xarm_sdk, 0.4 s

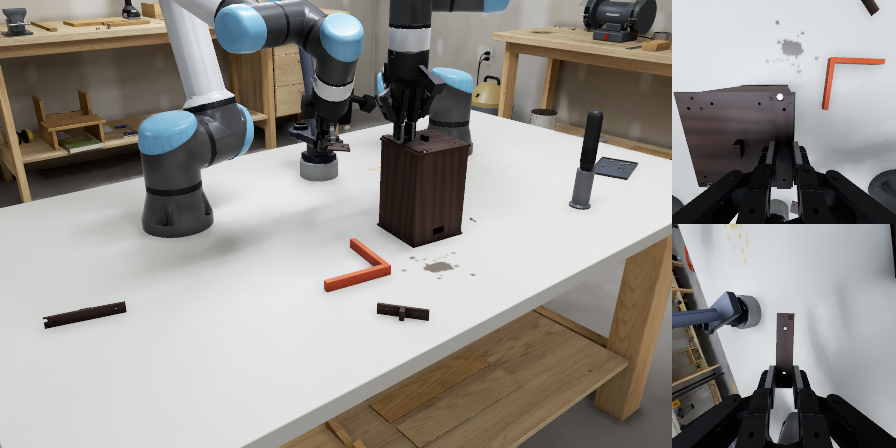R 212 -142 176, -52 21 -83, 77 -32 -56, 18. L 396 -81 227, 0 0 -100, -12 -99 0, 17. Camera 1212 -871 544, -72 55 -42, 61 79 0
right.set_servo_cartesian([211.8, -142.0, 176.1, -146.0, 0.0, 67.6])
right.set_gripper_position(180)
left.set_servo_cartesian([396.1, -80.6, 226.9, -180.0, 0.1, -6.9])
left.set_gripper_position(167)

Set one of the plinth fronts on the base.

right.set_servo_cartesian([265.8, -187.1, 224.9, -116.4, 19.7, 42.2])
right.set_gripper_position(0)
left.set_servo_cartesian([384.2, -87.7, 263.3, -190.1, -5.8, -6.9])
